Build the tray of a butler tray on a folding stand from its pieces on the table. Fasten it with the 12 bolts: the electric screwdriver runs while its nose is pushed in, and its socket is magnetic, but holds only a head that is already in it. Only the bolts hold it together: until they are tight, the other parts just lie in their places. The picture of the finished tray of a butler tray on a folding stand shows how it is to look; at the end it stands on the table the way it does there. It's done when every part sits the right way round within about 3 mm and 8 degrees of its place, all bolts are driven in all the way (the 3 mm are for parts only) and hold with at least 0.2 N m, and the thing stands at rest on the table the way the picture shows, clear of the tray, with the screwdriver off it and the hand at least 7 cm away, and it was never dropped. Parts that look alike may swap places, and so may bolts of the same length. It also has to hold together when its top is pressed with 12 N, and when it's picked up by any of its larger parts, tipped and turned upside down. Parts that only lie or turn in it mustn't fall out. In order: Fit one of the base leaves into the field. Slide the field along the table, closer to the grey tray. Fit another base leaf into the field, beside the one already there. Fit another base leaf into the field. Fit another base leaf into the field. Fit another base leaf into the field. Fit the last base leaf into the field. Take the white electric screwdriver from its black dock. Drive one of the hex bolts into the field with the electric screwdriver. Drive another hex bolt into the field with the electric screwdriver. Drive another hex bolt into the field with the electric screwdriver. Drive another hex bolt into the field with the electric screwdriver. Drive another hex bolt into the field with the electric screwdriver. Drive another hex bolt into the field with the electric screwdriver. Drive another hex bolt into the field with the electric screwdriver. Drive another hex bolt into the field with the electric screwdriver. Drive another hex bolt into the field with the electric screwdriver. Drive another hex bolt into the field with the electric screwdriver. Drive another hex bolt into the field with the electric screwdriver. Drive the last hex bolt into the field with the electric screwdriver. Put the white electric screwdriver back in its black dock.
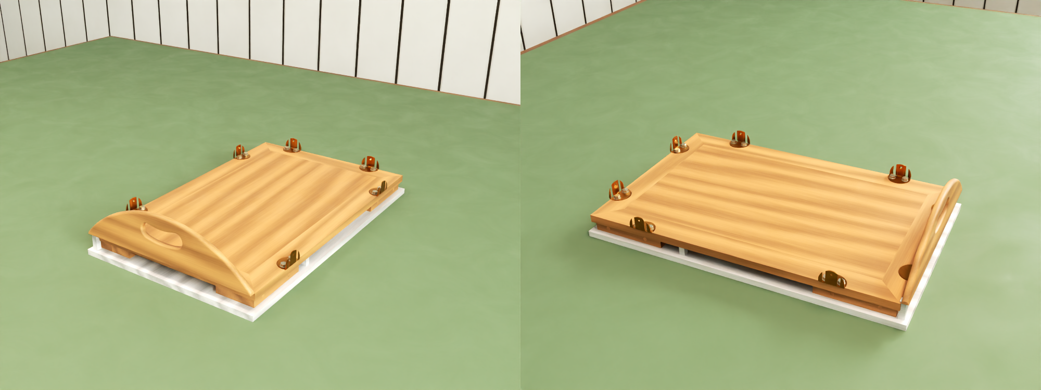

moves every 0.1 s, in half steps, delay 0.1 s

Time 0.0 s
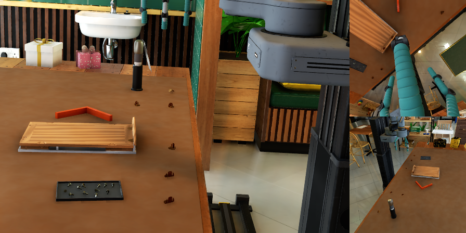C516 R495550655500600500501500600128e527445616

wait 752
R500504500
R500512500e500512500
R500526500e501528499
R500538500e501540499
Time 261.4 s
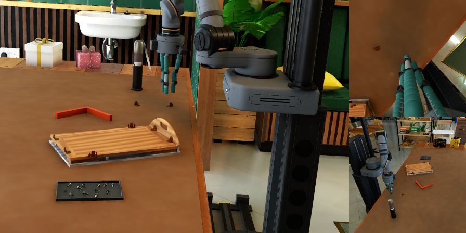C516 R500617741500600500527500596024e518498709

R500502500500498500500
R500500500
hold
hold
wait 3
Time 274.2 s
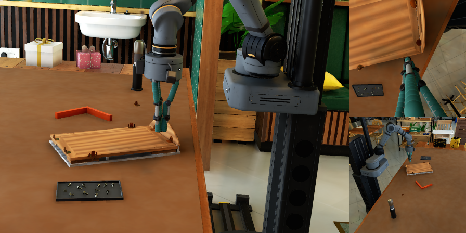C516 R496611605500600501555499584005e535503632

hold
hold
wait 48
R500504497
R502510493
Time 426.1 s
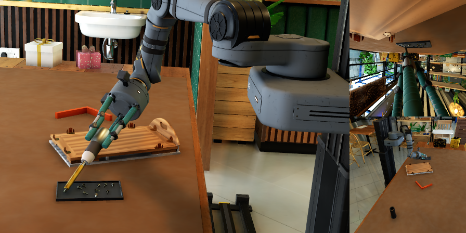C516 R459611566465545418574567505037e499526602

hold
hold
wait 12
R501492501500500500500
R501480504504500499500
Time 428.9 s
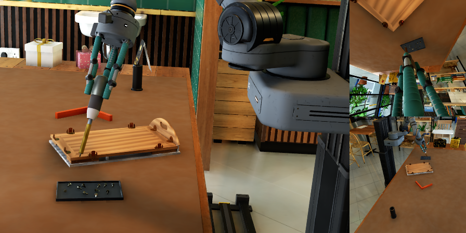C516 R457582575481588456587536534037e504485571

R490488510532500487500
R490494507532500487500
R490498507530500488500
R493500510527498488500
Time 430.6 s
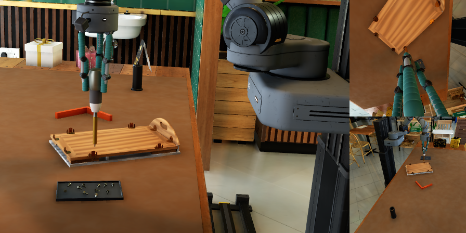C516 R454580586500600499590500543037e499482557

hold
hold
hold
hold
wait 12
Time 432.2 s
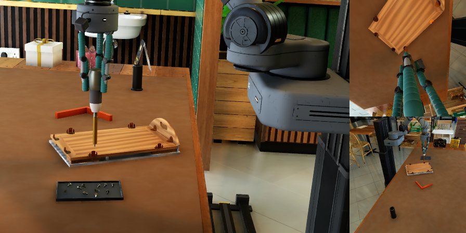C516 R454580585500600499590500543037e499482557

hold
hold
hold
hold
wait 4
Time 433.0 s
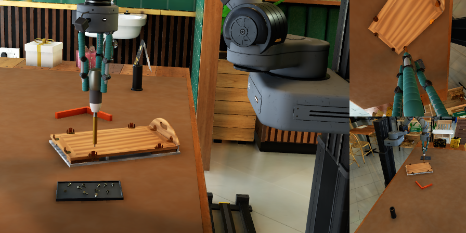C516 R454580585500600499590500543037e499482557

hold
hold
hold
hold
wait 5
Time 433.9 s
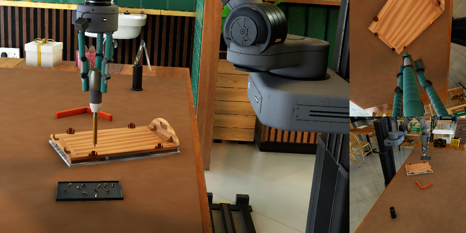C516 R454580585500600499590500543037e499482557

hold
hold
hold
hold
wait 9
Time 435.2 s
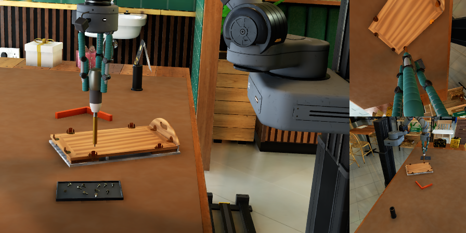C516 R454580585500600499590500543037e499482557

hold
hold
hold
hold
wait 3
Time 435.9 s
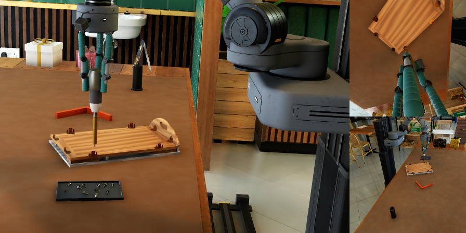C516 R454580585500600499590500543037e499482557

hold
hold
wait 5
R500500494
R503502489
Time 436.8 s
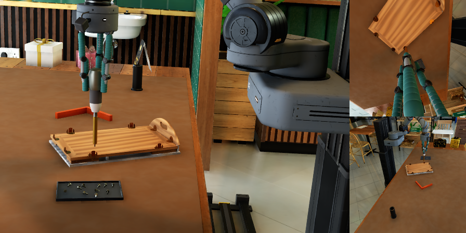C516 R454580585500600499590500543037e499482557

R503506483
R503508483
R503514486
R502518487
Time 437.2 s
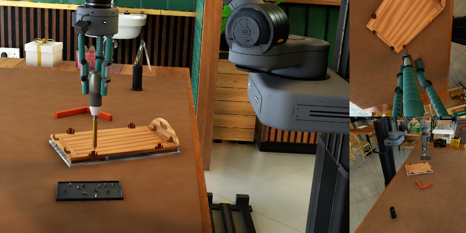C516 R455582582500600499590500543037e500482555

R500518494
R500518500e496516498
R498514504
R498506504
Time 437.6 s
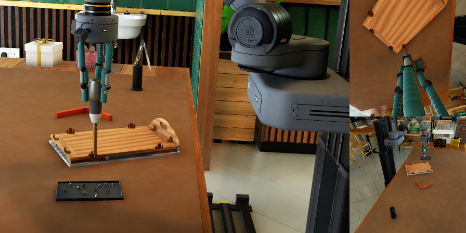C516 R455586581500600499590500543037e499484554

R498502504
R498496504
R498496504
hold
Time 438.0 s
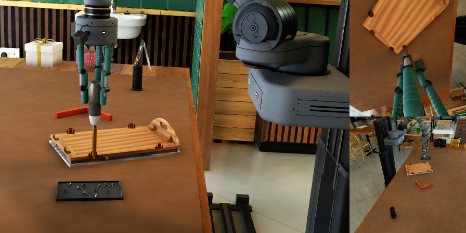C516 R454587582500600499590500543037e499485555

R499500501
hold
hold
hold
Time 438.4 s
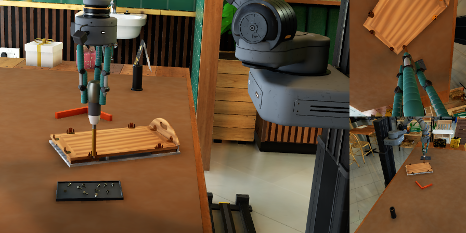C516 R454587582500600499590500543037e498485555

R503494497
R503492494
R503486492
R503482494
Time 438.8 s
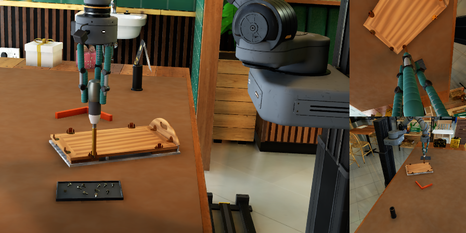C516 R454587582500600499590501543037e499485555

R501478501
R500476511
R499480517
R498486518
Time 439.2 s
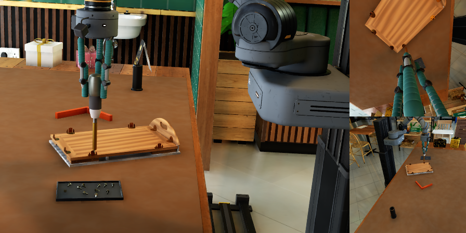C516 R455582582500600499590500543037e500483554

R498490516
R500492511
hold
hold
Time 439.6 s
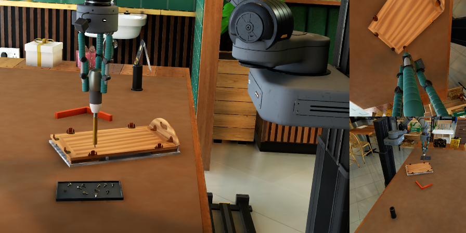C516 R454580585500600499590500543037e499482556

hold
hold
hold
hold
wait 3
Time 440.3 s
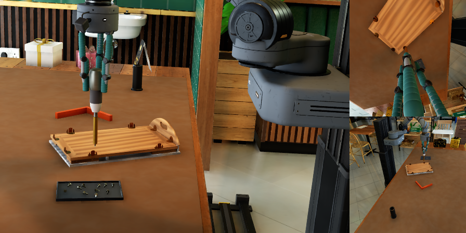C516 R454580586500600499590500543037e500482556

hold
hold
hold
hold
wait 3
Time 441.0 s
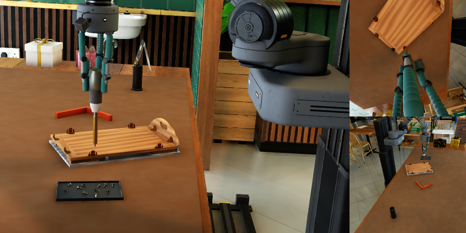C516 R454580586500600499590500543037e500482556

hold
hold
hold
hold
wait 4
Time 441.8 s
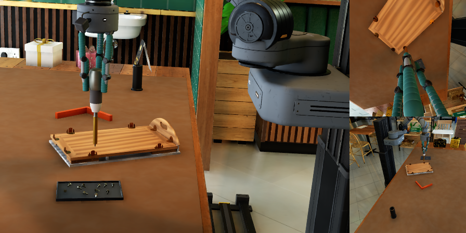C516 R454580586500600499590500543037e500482556

hold
hold
hold
hold
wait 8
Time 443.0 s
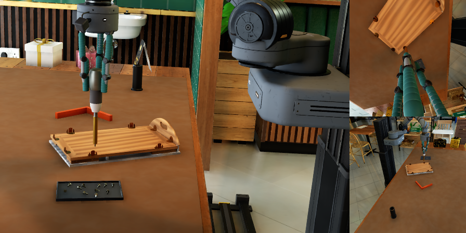C516 R454580586500600499590500543037e500482556

hold
hold
hold
hold
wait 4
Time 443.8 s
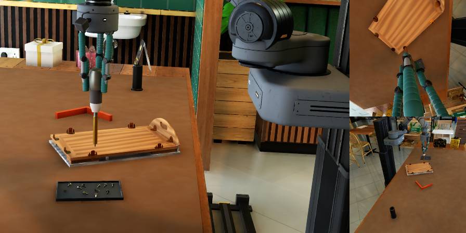C516 R454580586500600499590500543037e500482556

hold
hold
hold
hold
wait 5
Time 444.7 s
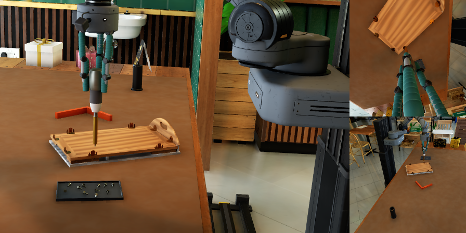C516 R454580586500600499590500543037e500482556

hold
hold
hold
hold
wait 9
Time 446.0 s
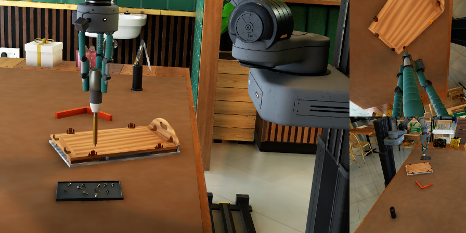C516 R454580586500600499590500543037e500482556

hold
hold
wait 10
R500500500
R499504501
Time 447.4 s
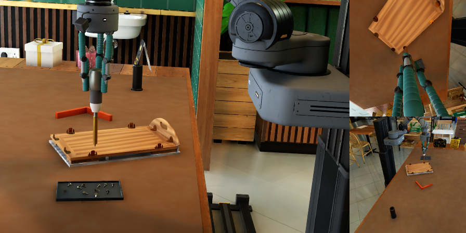C516 R454580586500600499590500543037e500482556

R499510501
R497512503
R499510501
R500508500
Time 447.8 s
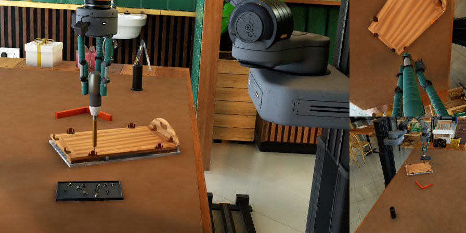C516 R454583586500600499590500543037e499483557

R501508499
R503506497
R501504499
R501502499
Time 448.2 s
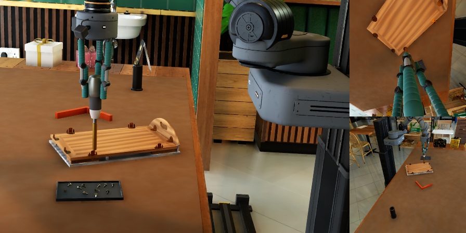C516 R454585586500600499590500543037e498484557

R500504500
R500504500
R500504500
R501504499
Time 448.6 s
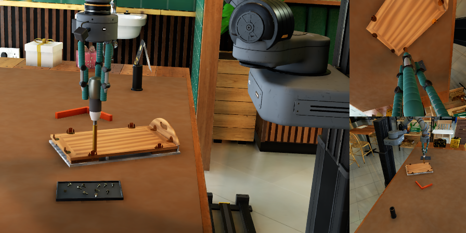C516 R454586586500600499590500543037e498485557

R501506499
R501504499
R501502499
R500504500
hold
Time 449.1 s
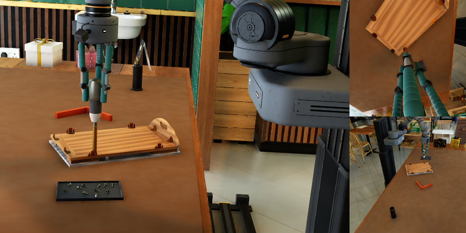C516 R454587586500600499590501543037e498485557

R500504500
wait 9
R501506499
R501508499
R500508500
R500508500
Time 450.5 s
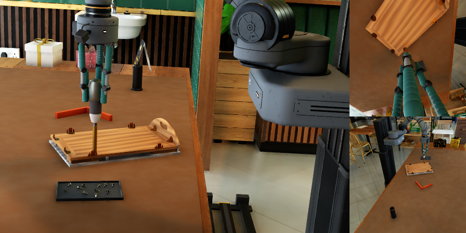C516 R454587586499600499590501543037e498485557

R501510499
hold
R503510497
R501510499
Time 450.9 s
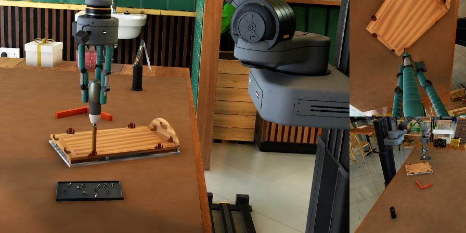C516 R454588586499600500590501543037e498485557

hold
R503510500
hold
hold
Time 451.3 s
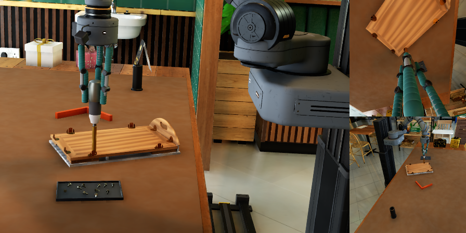C516 R454588586499600500590501543037e498486557

hold
R503510500
hold
hold
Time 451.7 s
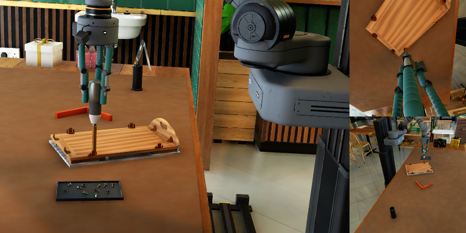C516 R454588586499600500590501543037e498486557

R503512500
hold
hold
hold
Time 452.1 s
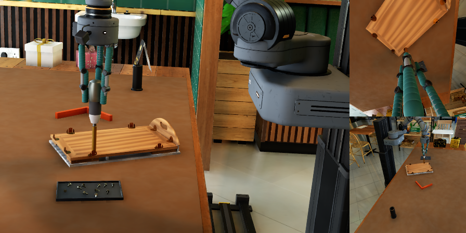C516 R454588586499600499590502543037e498486558

hold
hold
hold
hold
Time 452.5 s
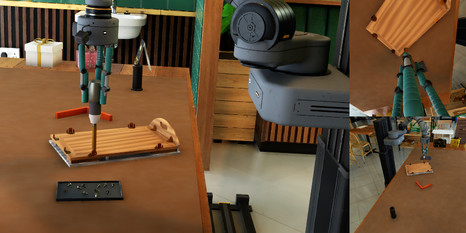C516 R454588586498600499590502543037e498486557

hold
hold
hold
hold
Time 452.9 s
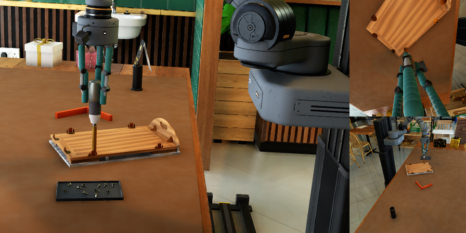C516 R454588586498600499590502543037e498486557

hold
hold
hold
hold
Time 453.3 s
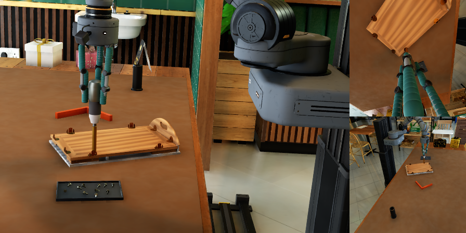C516 R454588586498600499590502543037e498486557

hold
hold
hold
hold
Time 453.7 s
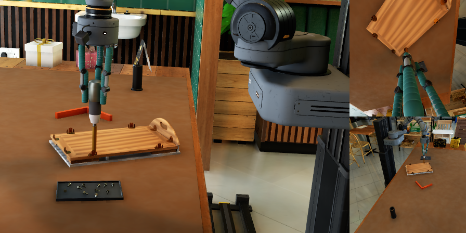C516 R454588586498600500590502543037e498486557

hold
hold
hold
R504508499
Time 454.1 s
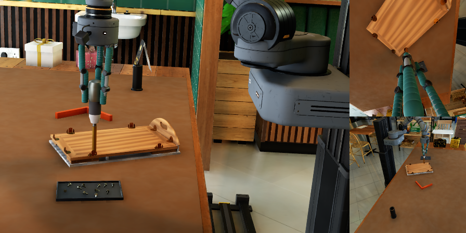C516 R454588586498600500590502543037e498486557

R503506497
hold
hold
R504510499
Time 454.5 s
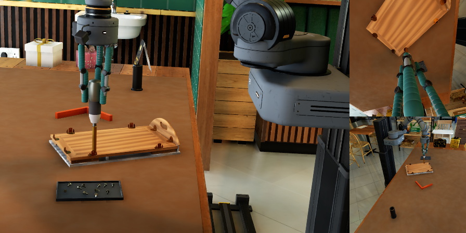C516 R454588586499600499590501543037e498486557

R503514500
R501514501
hold
R501514501
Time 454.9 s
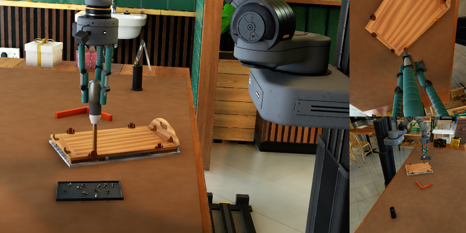C516 R454588585499600499590502543037e498486558

hold
hold
hold
hold
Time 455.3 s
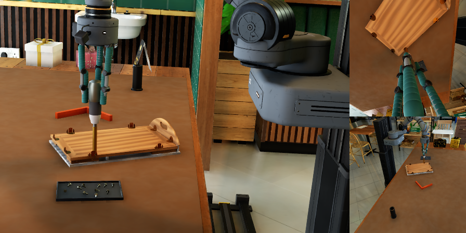C516 R454588585499600499590502543037e498486558

hold
hold
hold
hold
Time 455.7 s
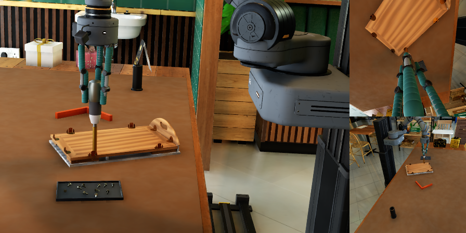C516 R454588585499600499590501543037e498486558

hold
hold
hold
hold
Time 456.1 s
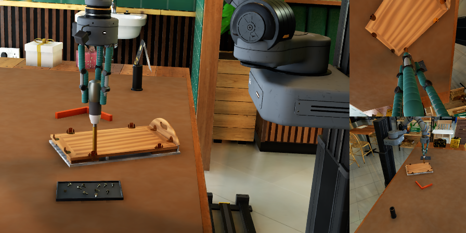C516 R454588585499600499590501543037e498486558

R501512501
R501508501
R501506501
hold
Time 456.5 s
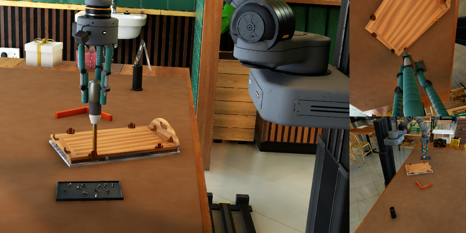C516 R454588585499600499590501543037e498486558

hold
R500510503
R501514504
hold
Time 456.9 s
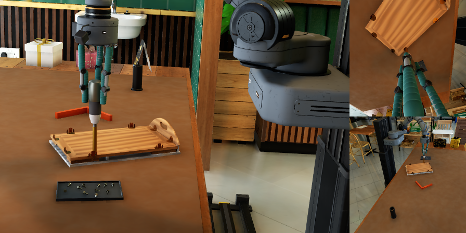C516 R454588585499600499590501543037e498486558

hold
hold
hold
hold
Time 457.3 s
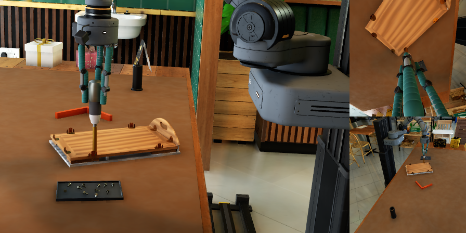C516 R454588586499600498590502543037e497486558

hold
hold
hold
hold
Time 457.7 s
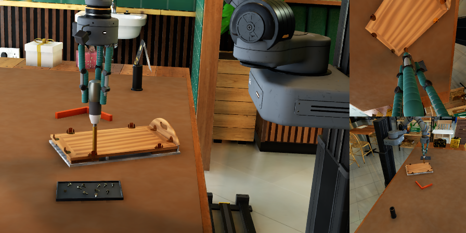C516 R454588586499600498590502543037e498486558

hold
hold
hold
hold
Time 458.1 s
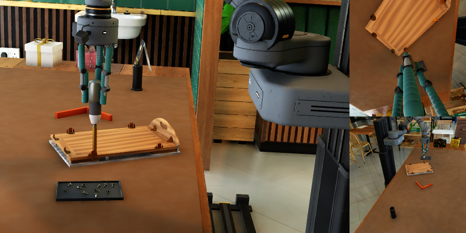C516 R454588586499600498590502543037e498486558

hold
hold
hold
hold
